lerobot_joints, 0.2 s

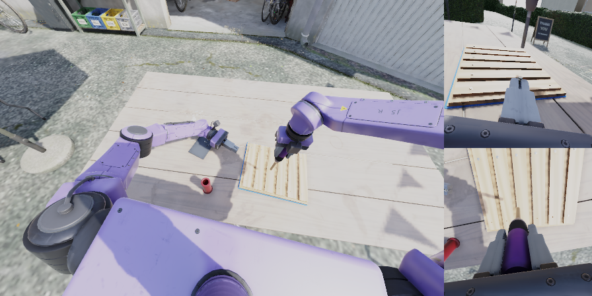R joints 132 38 49 121 92 78 39, 415 -141 991, -1 -1 -100, 7 -100 1, 30. L joints 63 27 76 55 22 -89 82, 484 31 835, -34 -93 -12, -94 34 0, 2. Torso joints 767. Base. Camera 116 15 1466, 49 11 -86, 22 -97 0
{"right_j1.pos": 132.0, "right_j2.pos": 38.2, "right_j3.pos": 48.8, "right_j4.pos": 120.6, "right_j5.pos": 91.6, "right_j6.pos": 77.7, "right_j7.pos": 39.1, "right_grip.pos": 32, "left_j1.pos": 63.5, "left_j2.pos": 26.5, "left_j3.pos": 75.6, "left_j4.pos": 54.7, "left_j5.pos": 22.1, "left_j6.pos": -89.5, "left_j7.pos": 82.2, "left_grip.pos": 2, "t1.pos": 766.8, "forward.pos": 0.0, "left.pos": 0.0, "turn_left.pos": 0.0}

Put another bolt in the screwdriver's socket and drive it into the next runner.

{"right_j1.pos": 127.9, "right_j2.pos": 27.5, "right_j3.pos": 55.4, "right_j4.pos": 110.9, "right_j5.pos": 95.6, "right_j6.pos": 79.0, "right_j7.pos": 40.6, "right_grip.pos": 22, "left_j1.pos": 63.5, "left_j2.pos": 26.6, "left_j3.pos": 75.6, "left_j4.pos": 54.9, "left_j5.pos": 22.1, "left_j6.pos": -89.4, "left_j7.pos": 82.2, "left_grip.pos": 0, "t1.pos": 766.9, "forward.pos": 0.0, "left.pos": 0.0, "turn_left.pos": 0.0}
